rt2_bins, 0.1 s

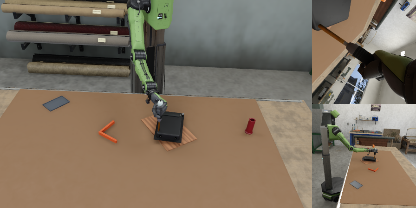R 767 -303 987, 74 -67 -6, 67 74 -4, 0, tips 35 64 103, 20 38 68, 6 37 67, -9 34 62. Base. Camera 1845 -794 1953, -73 33 -60, 38 92 4

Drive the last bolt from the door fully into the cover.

0 128 128 128 128 128 128 255 128 128 128 128 128 128 127 128 128 128 128 128 128 128 128
